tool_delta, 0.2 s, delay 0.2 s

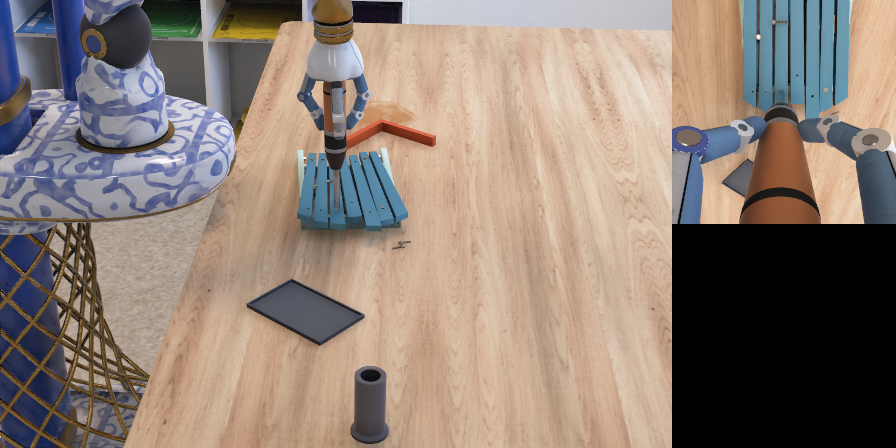R 1 716 1625, 3 100 6, 89 0 -46, 29, tips 0 -25 145, 18 10 144, -17 13 144. Base. Camera 903, 0 48 88, 100 0 0

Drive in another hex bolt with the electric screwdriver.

R500500499500500500485t499521490i481488488m522483484 B500500500
